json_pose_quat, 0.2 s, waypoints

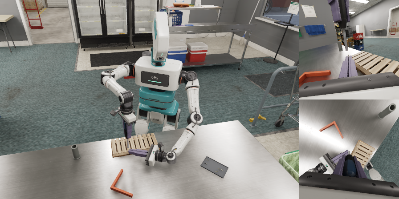R 566 -45 222, 1 0 -100, -64 -77 0, 30. L 564 -29 76, -1 -99 -14, -100 1 0, 2. Base. Camera 1360 302 1035, -80 -22 -55, -28 96 3
{"right": {"position": [0.566, -0.045, 0.222], "rotation": [0.000, 0.940, -0.342, 0.003], "gripper": 0.030}, "left": {"position": [0.564, -0.029, 0.076], "rotation": [0.468, 0.531, -0.535, 0.460], "gripper": 0.002}, "base": [0.000, 0.000, 0.000]}

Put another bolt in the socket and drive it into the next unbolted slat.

{"right": {"position": [0.566, -0.045, 0.223], "rotation": [-0.001, 0.940, -0.342, 0.001], "gripper": 0.000}, "left": {"position": [0.569, -0.038, 0.072], "rotation": [0.470, 0.529, -0.530, 0.467], "gripper": 0.000}}
